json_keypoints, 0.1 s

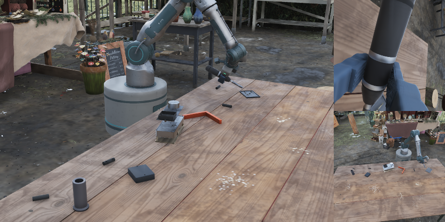R 414 253 111, -45 60 -66, 14 78 62, 30. Base. Camera 1203 -1803 703, -46 82 -34, 87 49 1
{"arm": {"points": [468.4, 180.4, 190.3, 410.8, 233.4, 95.9, 417.9, 272.4, 126.9]}, "base": [0.0, 0.0, 0.000]}

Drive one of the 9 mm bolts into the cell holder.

{"arm": {"points": [467.6, 218.2, 167.8, 411.0, 290.3, 89.8, 415.5, 305.0, 102.6]}}
